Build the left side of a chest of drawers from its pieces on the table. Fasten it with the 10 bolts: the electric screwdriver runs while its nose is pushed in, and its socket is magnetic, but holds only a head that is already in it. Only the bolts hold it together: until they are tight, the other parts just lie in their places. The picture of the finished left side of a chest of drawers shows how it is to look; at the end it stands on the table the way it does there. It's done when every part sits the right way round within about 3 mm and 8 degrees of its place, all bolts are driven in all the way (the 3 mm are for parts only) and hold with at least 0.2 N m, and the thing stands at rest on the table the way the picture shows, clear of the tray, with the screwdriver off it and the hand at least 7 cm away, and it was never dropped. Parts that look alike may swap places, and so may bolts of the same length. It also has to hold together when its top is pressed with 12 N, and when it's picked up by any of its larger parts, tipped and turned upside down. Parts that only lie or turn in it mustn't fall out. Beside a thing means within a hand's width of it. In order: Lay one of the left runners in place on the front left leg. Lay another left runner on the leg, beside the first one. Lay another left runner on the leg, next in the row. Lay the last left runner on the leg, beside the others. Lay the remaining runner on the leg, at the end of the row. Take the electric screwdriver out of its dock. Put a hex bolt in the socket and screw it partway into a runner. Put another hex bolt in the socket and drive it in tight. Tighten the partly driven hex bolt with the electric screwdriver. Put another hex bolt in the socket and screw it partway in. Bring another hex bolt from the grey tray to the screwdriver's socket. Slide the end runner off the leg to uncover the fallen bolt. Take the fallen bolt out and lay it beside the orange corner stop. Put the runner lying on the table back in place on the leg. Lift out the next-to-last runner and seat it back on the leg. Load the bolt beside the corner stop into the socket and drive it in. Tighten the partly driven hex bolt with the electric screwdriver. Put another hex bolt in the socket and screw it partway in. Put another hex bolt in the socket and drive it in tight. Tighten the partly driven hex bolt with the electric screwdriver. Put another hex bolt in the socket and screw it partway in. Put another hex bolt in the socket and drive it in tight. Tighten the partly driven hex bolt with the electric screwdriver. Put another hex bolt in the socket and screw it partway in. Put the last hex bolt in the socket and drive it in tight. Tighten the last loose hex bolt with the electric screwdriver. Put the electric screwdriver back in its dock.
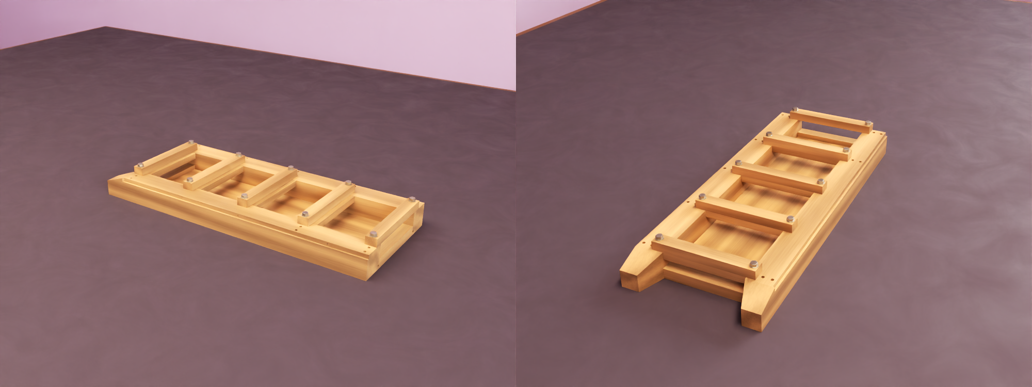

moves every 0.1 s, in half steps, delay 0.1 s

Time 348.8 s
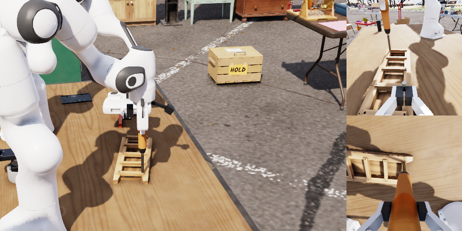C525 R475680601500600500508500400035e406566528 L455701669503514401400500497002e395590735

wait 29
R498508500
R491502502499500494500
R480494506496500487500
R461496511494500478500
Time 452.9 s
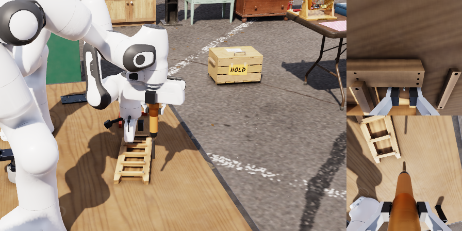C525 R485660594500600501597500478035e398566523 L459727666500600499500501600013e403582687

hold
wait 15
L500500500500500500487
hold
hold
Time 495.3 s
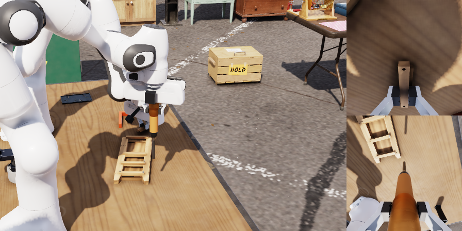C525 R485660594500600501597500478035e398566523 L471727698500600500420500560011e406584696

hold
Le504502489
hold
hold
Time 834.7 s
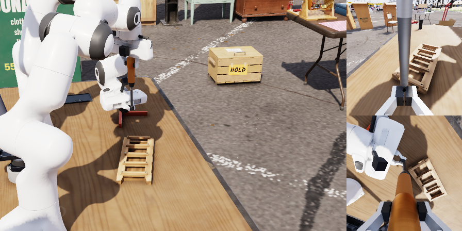C525 R458654690501600501582500442034e430590573 L459701690551513415414500448002e397581715

R500502500500502500500
R500502500500504500500
R500502500500504500500
hold
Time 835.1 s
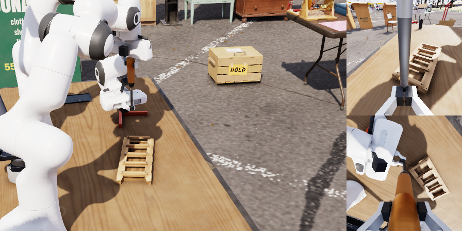C525 R459654690501600501580500440034e429590573 L459701690551513415414500448002e397581715

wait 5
R500500500
R500498500500506500500
R500498500500520500500
R500500500500526500500
R500502500500516500500
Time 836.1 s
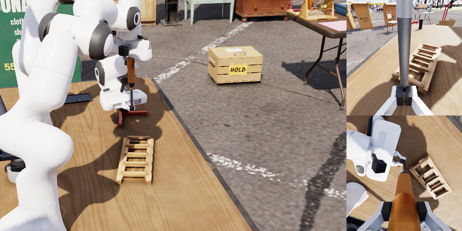C525 R459654690501600501574500433034e429590573 L459701690551513415414500448002e397581715

R500502500500506498500
R500502500500504500500
R500502500500504500500
hold
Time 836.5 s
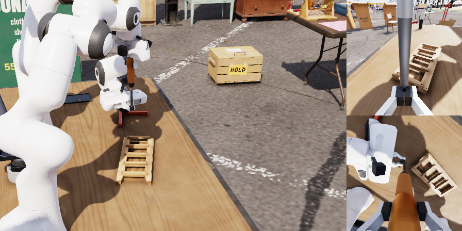C525 R459654690501600501570500428034e429590573 L459701690551513415414500448002e397581715

hold
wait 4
R500500500
R500498500500502500500
R500498500500514500500
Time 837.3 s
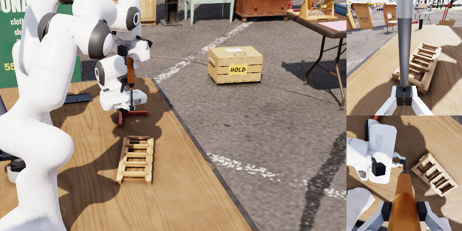C525 R458654690501600501569500428034e429590573 L459701690551513415414500448002e397581715

R500498500500528500500
R500500500500522500500
R500502500500508500500
R500500500500502500500
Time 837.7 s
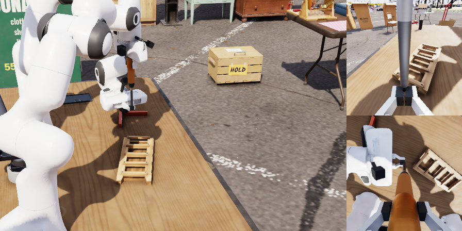C525 R458654690501600501558500419034e428590574 L459701690551513415414500448002e397581715

R500500500500504500500
R500500500500504500500
hold
hold
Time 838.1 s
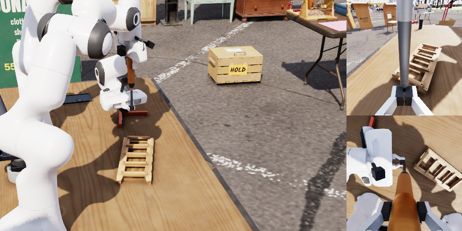C525 R459654690501600501556500417034e428590574 L459701690551513415414500448002e397581715

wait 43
L500500500500500500514
L500500500500500500508
L499500504
L496500511
L490500520502500498500
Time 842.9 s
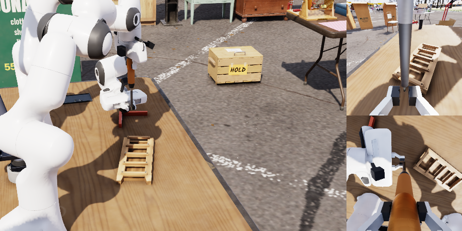C525 R459654690501600501556500417034e428590574 L458701691551513415414500448010e397581715

L486502530507502495505
R499498494 L484504542516504489500
R499504482 L481504555526506483500
R499510463 L480506563535508476500
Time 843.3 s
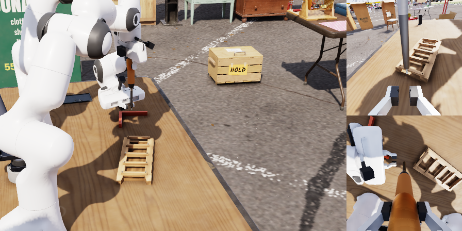C525 R458655688501600501556500417034e428588572 L455702700550519416413513452015e394580717

R499518443 L480510572545512470500
R497524422 L478512573549516467500
R494530407 L476512573549518469500
R495532401 L474514570549520469500
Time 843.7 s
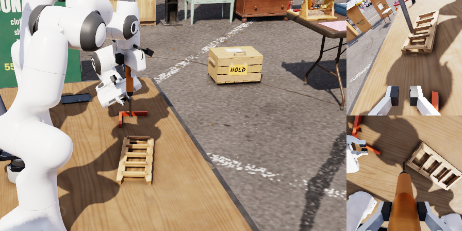C525 R458660672501600501556501417034e424579560 L450704715548536420416547471015e389578718

R496532404 L473514568549524469500
R496534416 L469516565548526471500
R494534436 L465514565548528473500
R496532458 L461514564548530475500
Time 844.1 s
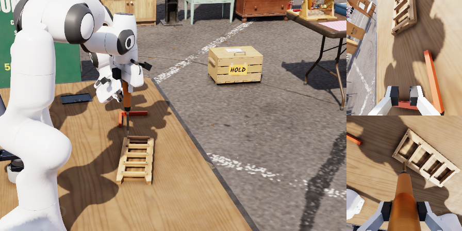C525 R457668655501600501556500417034e419572549 L443707730543553427428569508015e385576718

R498526479 L460514561545532476500
R500520492 L456516557543534476500
R500512498 L454514556543536478500
R500508500 L453512556543538480500
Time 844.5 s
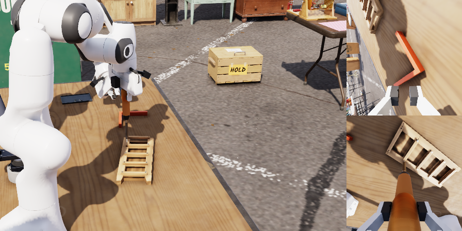C525 R456673652501600501556500417034e419572549 L433710742537568437449572548015e382575718

L453512554542540482500
L452514550542542484500
L448514547542544484500
L444514546540546485500
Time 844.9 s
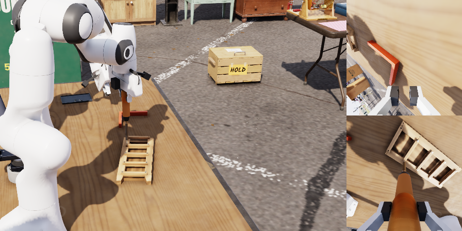C525 R456674652501600501556500417034e419573549 L423713754530582450480556580015e378573718

L445514544537546489500
L443514542536548491500
L441514540536550493500
L440512537533550496500
